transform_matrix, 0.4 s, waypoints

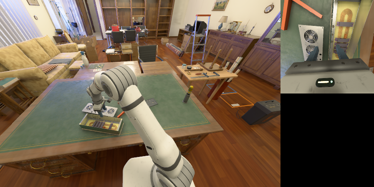R 502 379 101, -1 0 -100, -99 16 1, 60. Base. Camera 7 140 709, 74 -9 -66, -12 -99 0
matrix: -0.161 -0.987 -0.008 0.502 -0.987 0.161 0.003 0.379 -0.002 0.008 -1.000 0.101; gripper: 0.060
base: 0.000 0.000 0.000

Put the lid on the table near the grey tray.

matrix: -0.632 -0.775 -0.002 0.534 -0.775 0.632 0.006 0.398 -0.003 0.005 -1.000 0.100
